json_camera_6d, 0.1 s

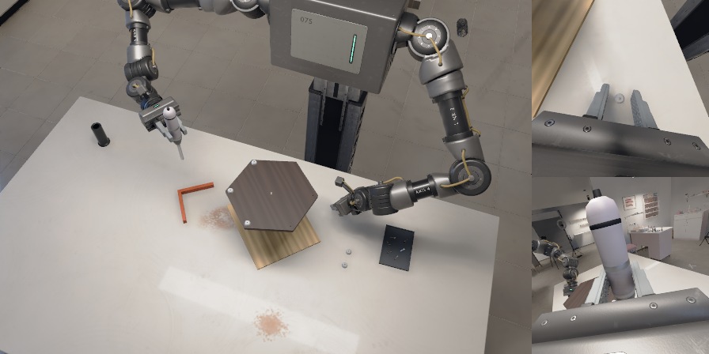R -254 -123 1298, 60 66 -46, -80 51 -32, 34. L 252 92 1576, -29 13 95, 80 -50 32, 36. Base. Camera 1402, -3 -56 -83
{"right": {"position": [-0.254, -0.123, 1.298], "rotation": [-0.021, -0.562, -0.827, -0.800, 0.505, -0.323], "gripper": 0.034}, "left": {"position": [0.252, 0.092, 1.576], "rotation": [-0.519, -0.854, -0.038, 0.804, -0.503, 0.318], "gripper": 0.036}, "base": [0.000, 0.000, 0.000]}

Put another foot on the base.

{"right": {"position": [-0.254, -0.124, 1.297], "rotation": [-0.021, -0.563, -0.826, -0.799, 0.506, -0.324], "gripper": 0.000}, "left": {"position": [0.253, 0.092, 1.576], "rotation": [-0.519, -0.854, -0.038, 0.803, -0.503, 0.319], "gripper": 0.032}, "base": [0.000, 0.000, 0.000]}
